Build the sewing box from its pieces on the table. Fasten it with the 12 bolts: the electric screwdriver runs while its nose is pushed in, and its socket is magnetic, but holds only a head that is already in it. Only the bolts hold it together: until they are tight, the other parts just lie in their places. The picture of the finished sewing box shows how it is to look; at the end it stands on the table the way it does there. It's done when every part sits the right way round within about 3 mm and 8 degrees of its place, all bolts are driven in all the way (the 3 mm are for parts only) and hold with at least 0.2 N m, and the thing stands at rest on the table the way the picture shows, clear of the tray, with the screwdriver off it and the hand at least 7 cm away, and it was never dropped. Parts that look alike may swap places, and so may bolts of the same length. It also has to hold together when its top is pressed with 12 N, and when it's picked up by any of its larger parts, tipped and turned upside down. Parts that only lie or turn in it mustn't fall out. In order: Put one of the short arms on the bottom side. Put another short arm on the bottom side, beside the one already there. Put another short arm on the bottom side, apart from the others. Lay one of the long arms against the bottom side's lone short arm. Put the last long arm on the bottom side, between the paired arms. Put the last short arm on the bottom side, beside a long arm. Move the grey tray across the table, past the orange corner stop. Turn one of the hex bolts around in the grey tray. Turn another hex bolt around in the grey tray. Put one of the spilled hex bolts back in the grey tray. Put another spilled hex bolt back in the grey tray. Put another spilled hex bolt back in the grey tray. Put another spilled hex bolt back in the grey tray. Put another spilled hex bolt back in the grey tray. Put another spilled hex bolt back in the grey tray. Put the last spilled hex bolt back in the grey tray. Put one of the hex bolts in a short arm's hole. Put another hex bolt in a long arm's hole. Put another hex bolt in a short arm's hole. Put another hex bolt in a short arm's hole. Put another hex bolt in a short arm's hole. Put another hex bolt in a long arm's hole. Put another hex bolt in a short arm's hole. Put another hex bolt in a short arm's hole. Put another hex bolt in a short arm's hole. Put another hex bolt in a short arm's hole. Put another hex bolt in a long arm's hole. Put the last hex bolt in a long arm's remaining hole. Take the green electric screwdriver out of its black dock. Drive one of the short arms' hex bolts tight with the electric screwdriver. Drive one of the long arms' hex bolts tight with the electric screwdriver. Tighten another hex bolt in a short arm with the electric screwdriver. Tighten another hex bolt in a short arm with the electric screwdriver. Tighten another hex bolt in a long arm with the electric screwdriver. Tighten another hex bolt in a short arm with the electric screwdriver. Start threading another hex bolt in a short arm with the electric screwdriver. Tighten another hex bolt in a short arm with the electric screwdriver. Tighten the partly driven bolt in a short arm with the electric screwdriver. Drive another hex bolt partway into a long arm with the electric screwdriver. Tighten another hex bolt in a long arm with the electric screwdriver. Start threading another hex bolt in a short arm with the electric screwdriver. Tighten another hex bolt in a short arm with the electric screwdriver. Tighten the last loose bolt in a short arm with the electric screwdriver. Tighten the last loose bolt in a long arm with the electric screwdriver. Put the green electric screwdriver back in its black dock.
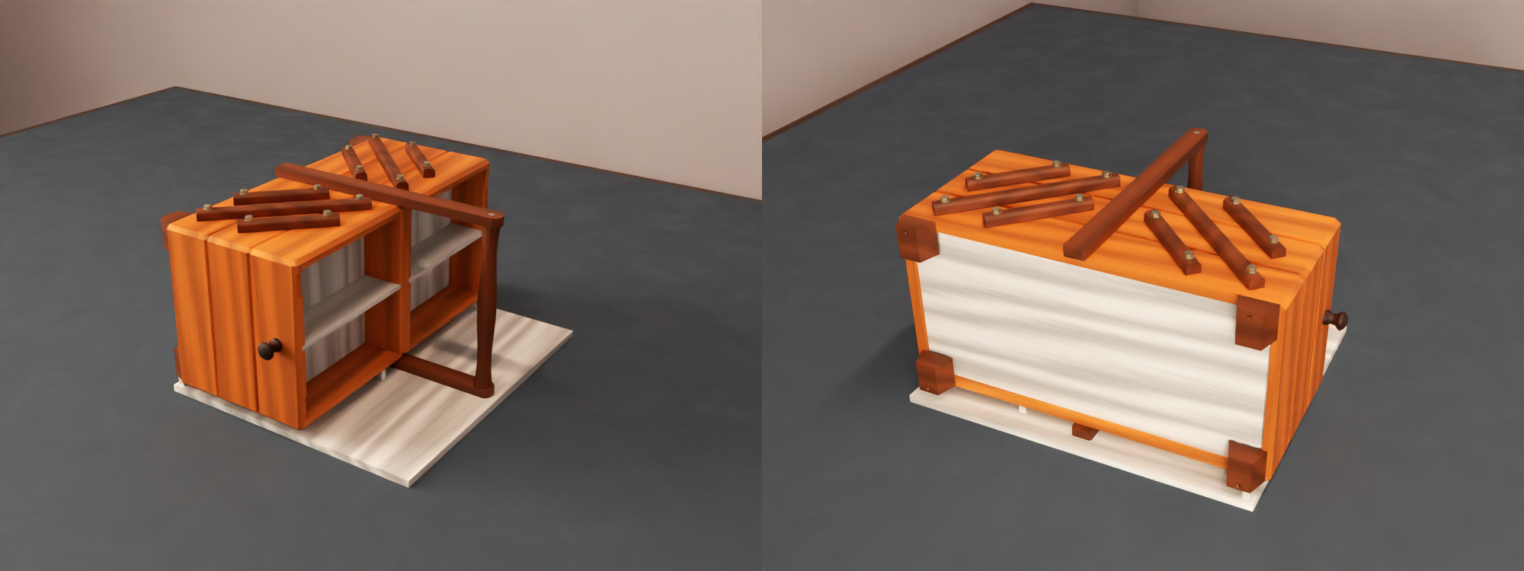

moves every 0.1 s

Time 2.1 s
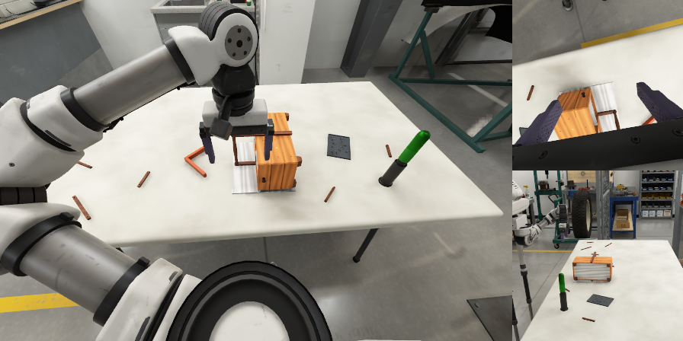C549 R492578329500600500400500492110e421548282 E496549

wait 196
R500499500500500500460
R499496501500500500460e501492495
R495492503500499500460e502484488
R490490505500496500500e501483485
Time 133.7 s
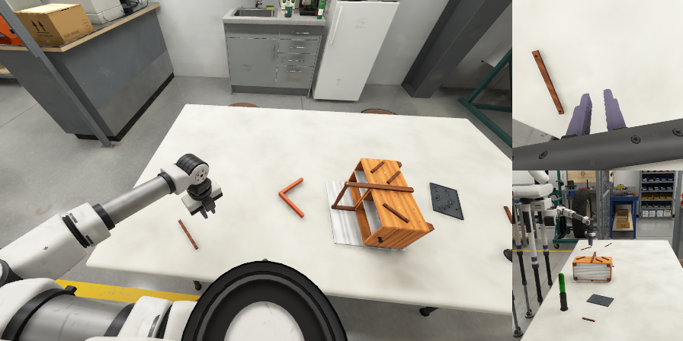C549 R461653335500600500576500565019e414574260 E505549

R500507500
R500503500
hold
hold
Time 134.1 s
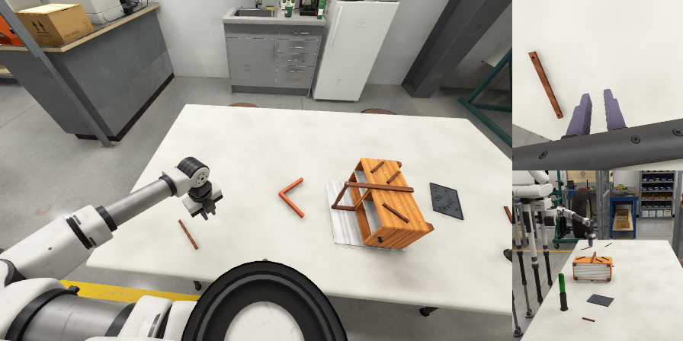C549 R461655335500600500576500566019e414575260 E505549

hold
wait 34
R500498500
R499496499
R494494496
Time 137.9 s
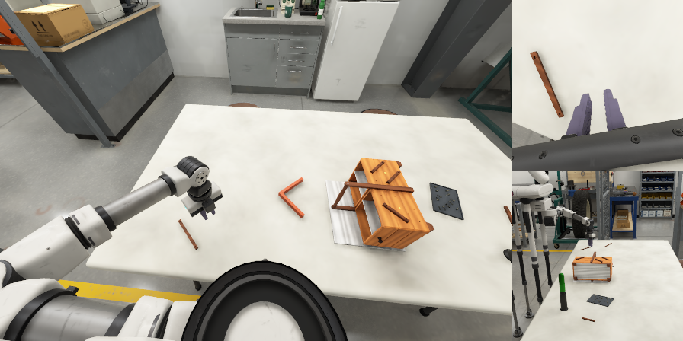C549 R460654334500600500576500565019e414575260 E505549

R489494493
R482497489
R475501485
R471506482
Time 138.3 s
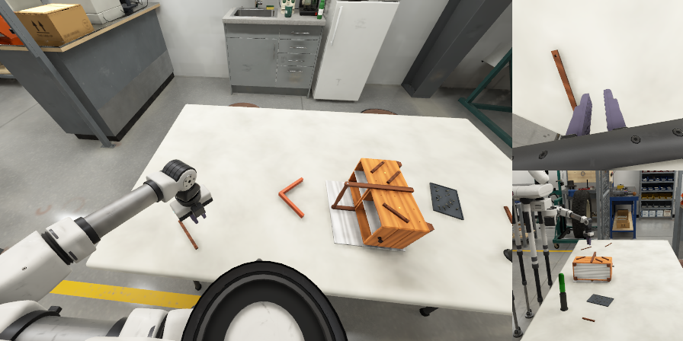C549 R452653329500600500576500566019e413573252 E505549

R471511482500501500500
R476516485
R482519489
R488519493
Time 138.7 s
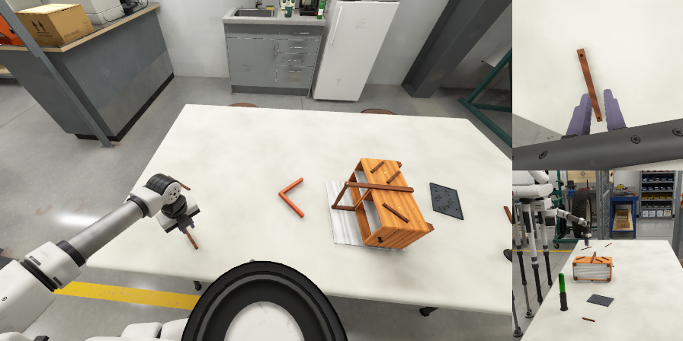C549 R443660324500600500576500565019e414575242 E505549

R494517496
R498515498
R499513499
R500509500
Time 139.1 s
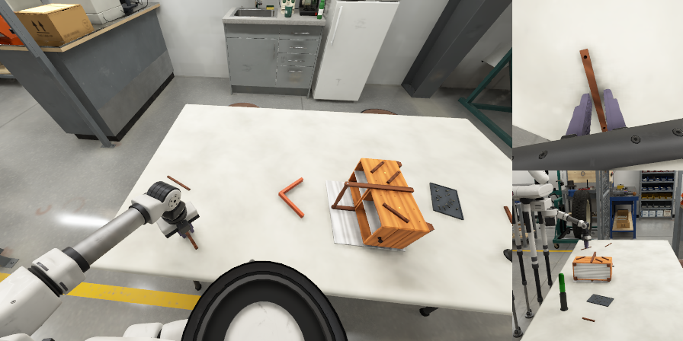C549 R442665323500600500576500565019e414578242 E505549

R501506500
R501504500
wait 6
R500500500
R499498500
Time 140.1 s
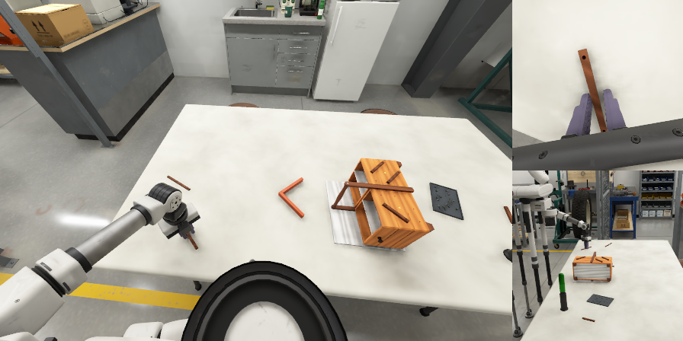C549 R442667323500600500576500565019e414579242 E505549

R499497501
R501497501
R502498502
R503498502
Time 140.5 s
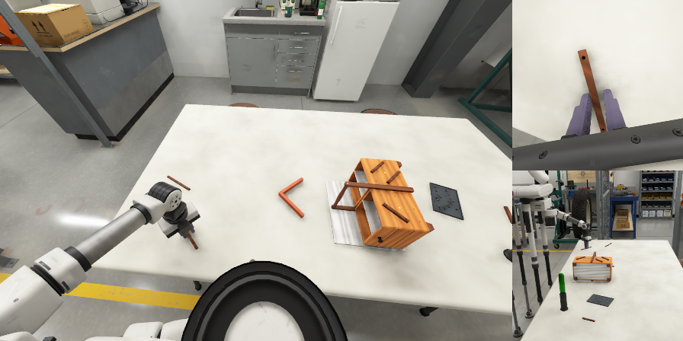C549 R442666323500600500576500565019e414578242 E505549

R503499503
R504499503
R503499503
R503498503
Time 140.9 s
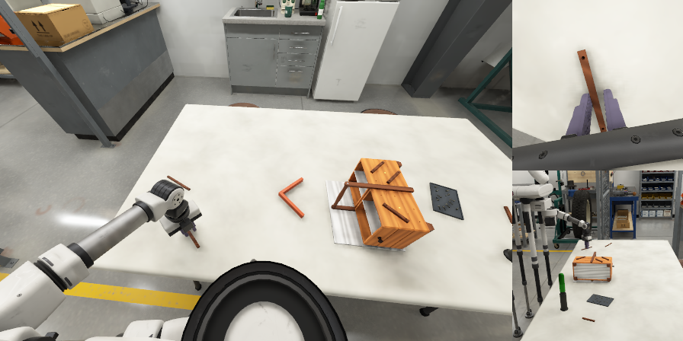C549 R444665324500600500576500565019e413578244 E505549

R503498503
R504498503
R504499502
R503499502
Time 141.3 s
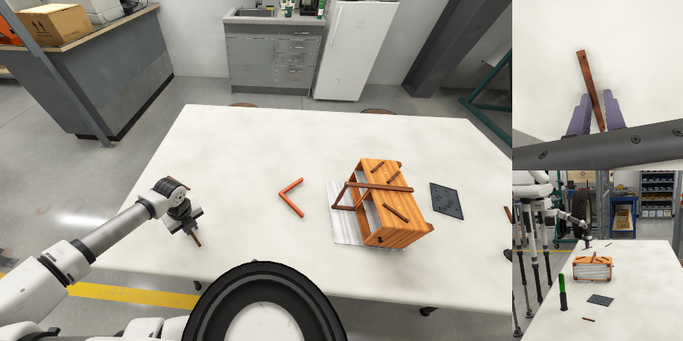C549 R445664326500600500576500565019e413578245 E505549

R503500502
R503501502
R502501503
R503502503
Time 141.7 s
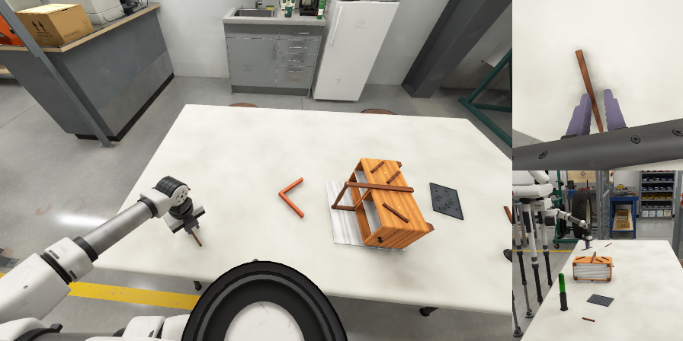C549 R446664326500600500576500565019e413578247 E505549

R504502504
R504502504
R504502504
R504503504
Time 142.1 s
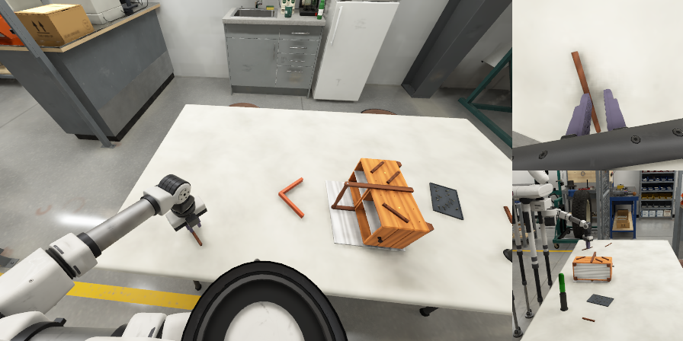C549 R448664328500600500576500565019e413578249 E505549

R504503504
R504503504
R503502503
R502500502
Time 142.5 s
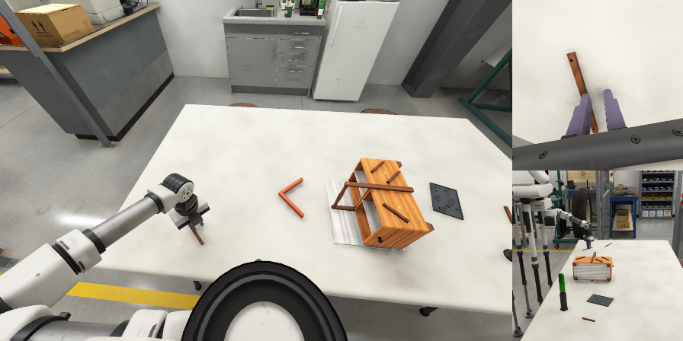C549 R449665329500600500576500565019e413579251 E505549

R501497501
R501496501
R501496501
R501497500
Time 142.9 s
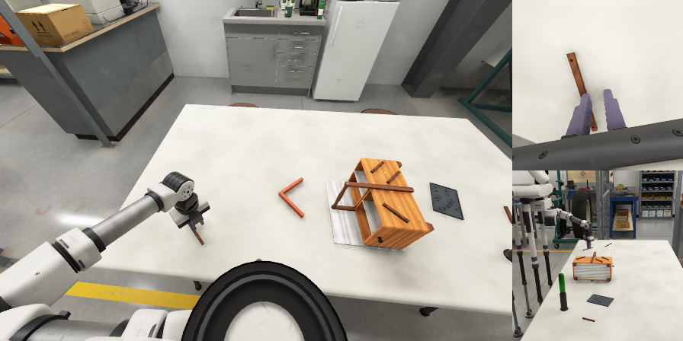C549 R450664330500600500576500565019e413578251 E505549

R501497500
R501496500
R503494502
R507493505
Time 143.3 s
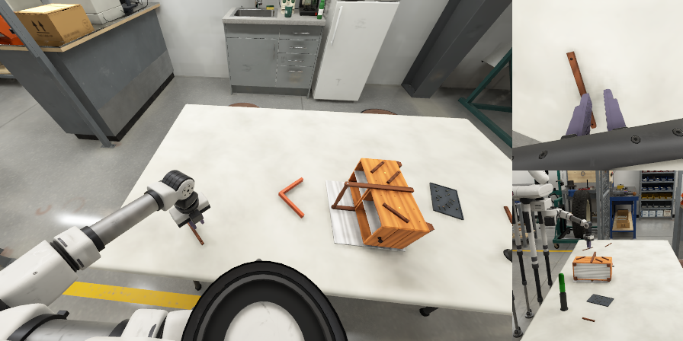C549 R450662330500600500576500565019e413577251 E505549

R513494508e500503512
R519495511
R521496512
R521496513
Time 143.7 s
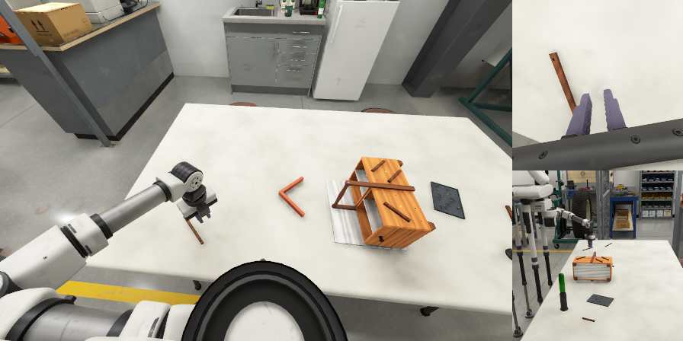C549 R457658334500600500576500565019e413577258 E505549

R518498511
R515499509
R511499507
R507499505
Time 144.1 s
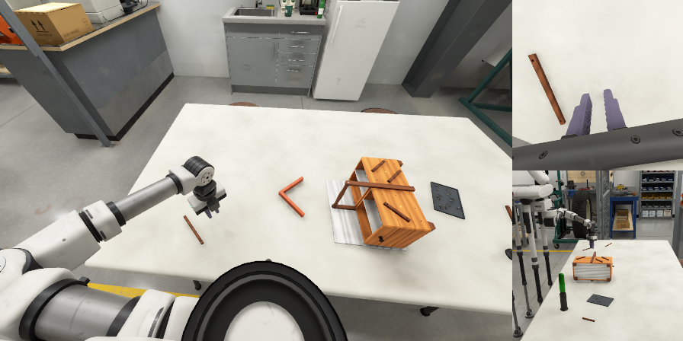C549 R464657338500600500576500565019e414577265 E505549

hold
R501500501
hold
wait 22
R500499500
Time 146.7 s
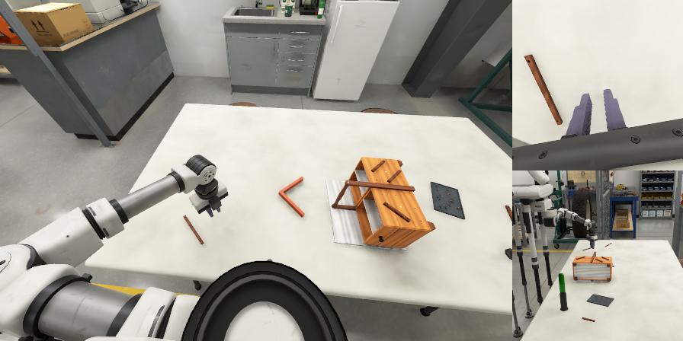C549 R464657339500600500576500565019e414578266 E505549

R499496499
R495494496
R488493492
R480494488
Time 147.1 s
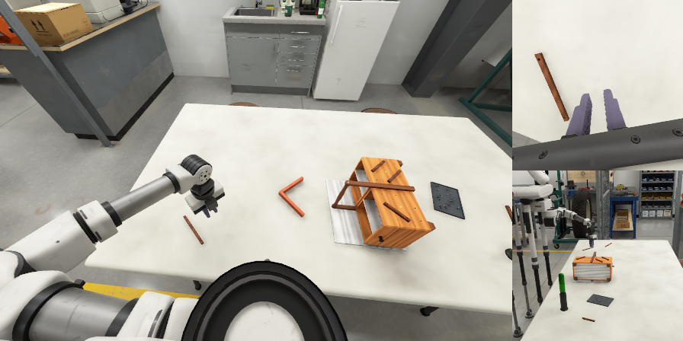C549 R461655336500600500576500565019e414576263 E505549

R474498484
R470503481
R470508480
R475512483
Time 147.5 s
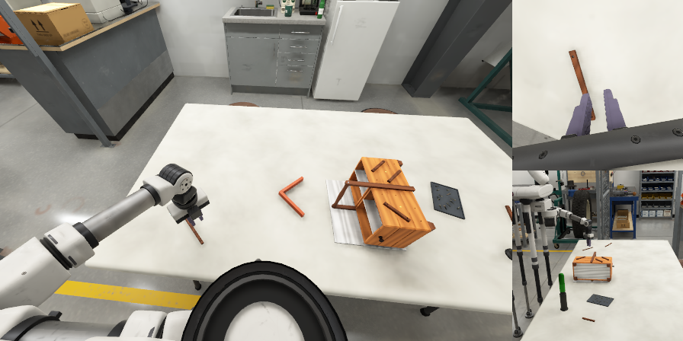C549 R449656329500600500576500565019e413574251 E505549

R482516488
R489517493
R496516497
R499513499500499500500
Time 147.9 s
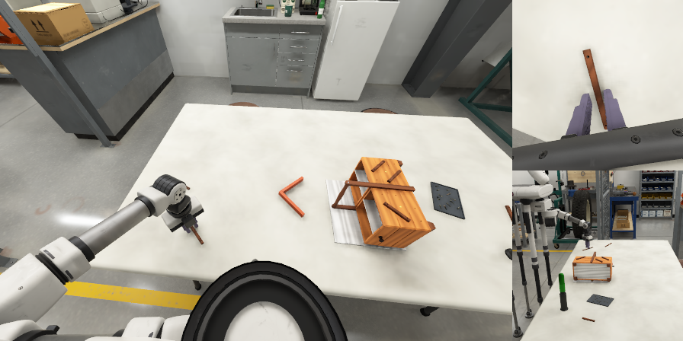C549 R446663326500600500576500565019e413577246 E505549

R501509500
R500505500
R500502500
hold
R500500500500500500496
R500500500
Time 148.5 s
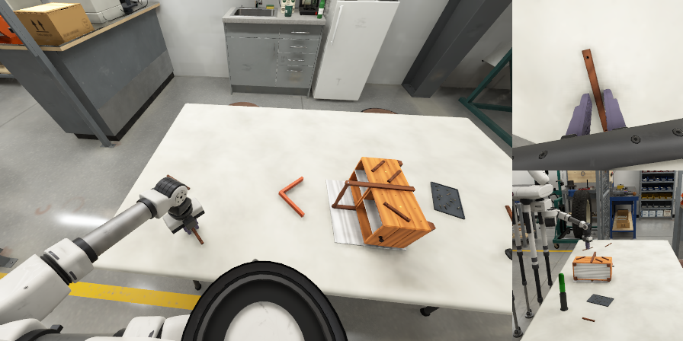C549 R446665326500600500576500565019e413579246 E505549

hold
hold
hold
R500500500500500500496
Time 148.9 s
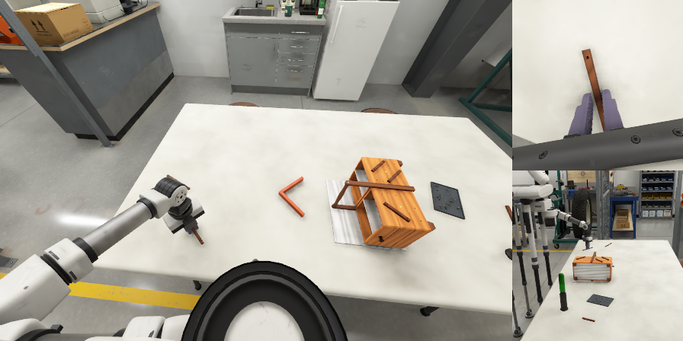C549 R446665326500600500576500565011e413579246 E505549

hold
R500500500500500500497
hold
hold
hold
R500500500500500500497
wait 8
R500498500
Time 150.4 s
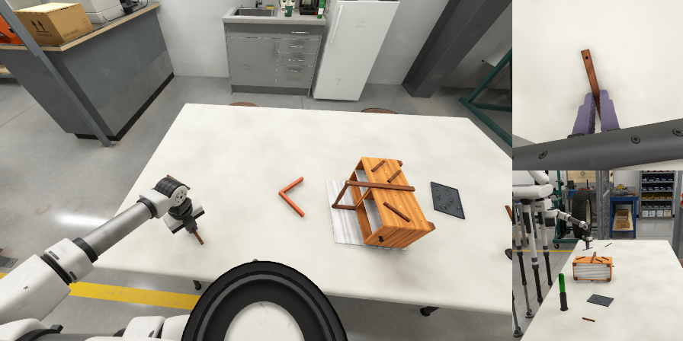C549 R446665326500600500576500565009e413579246 E505549

R500496500
R501491500
R501486500
R503479500
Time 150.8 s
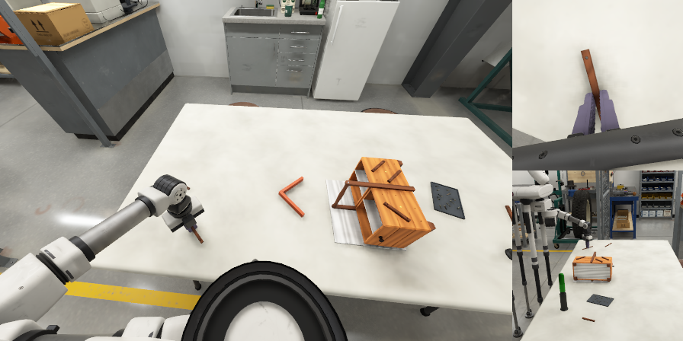C549 R446661326500600500576500565009e413576246 E505549

R506474500
R512468500e501486500
R519465500
R529464500
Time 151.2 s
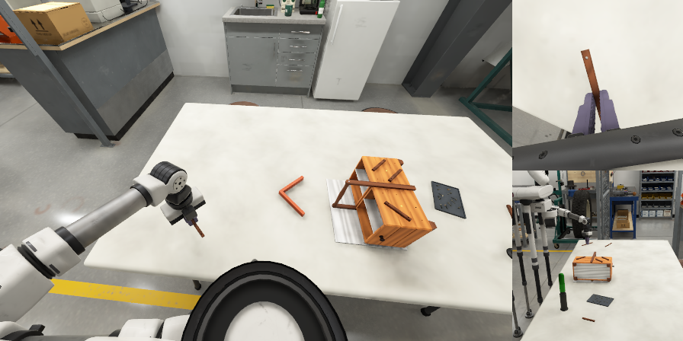C549 R451648326500600500576500566009e414569246 E505549

R537466501500501500500
R543470500
R545472499
R548476499
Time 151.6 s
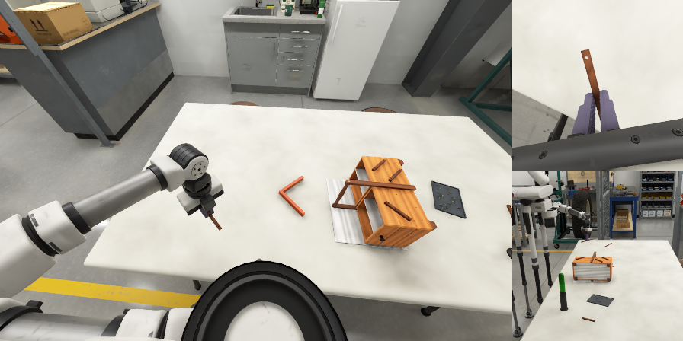C549 R467634326500600501576500565009e414562254 E505549

R550480500e504491539
R551483501
R551484501
R551485500
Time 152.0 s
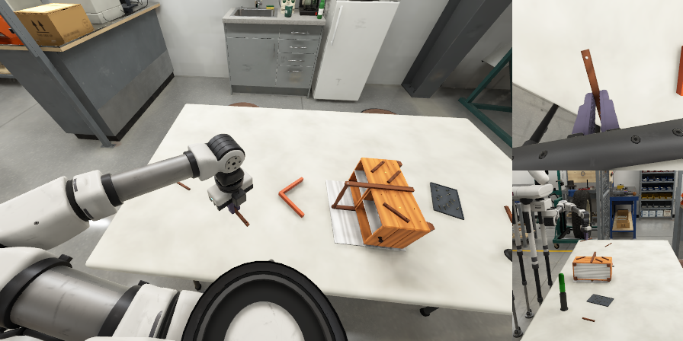C549 R488629326500600501576500565009e417559271 E505549

R552486500500501500500
R552487501
R553488501
R554489501
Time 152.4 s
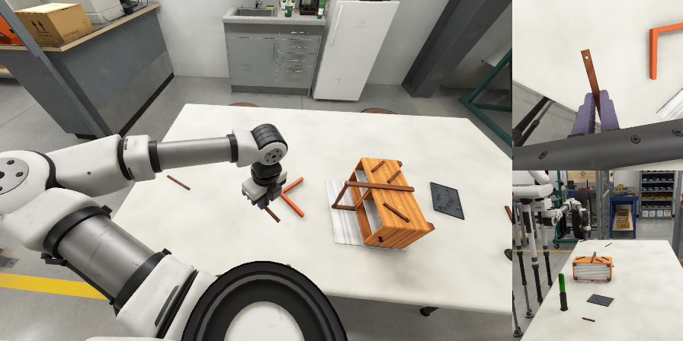C549 R510623327499600501577500564009e427553293 E505549

R554491501
R553492501500501499500
R553492500
R553493499e545494539
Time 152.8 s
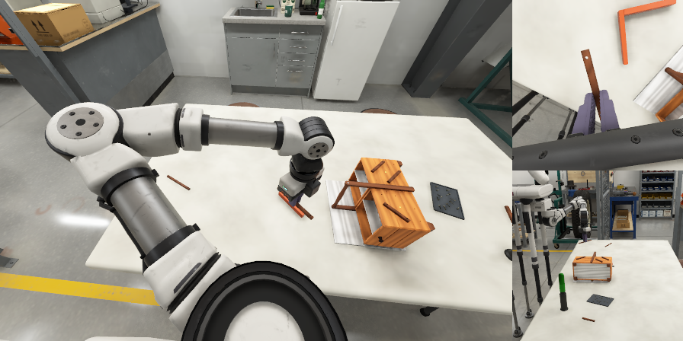C549 R532619327500600500577500564009e444548312 E505549

R553493500
R553493501e549500533
R553493501e549512534
R552495500
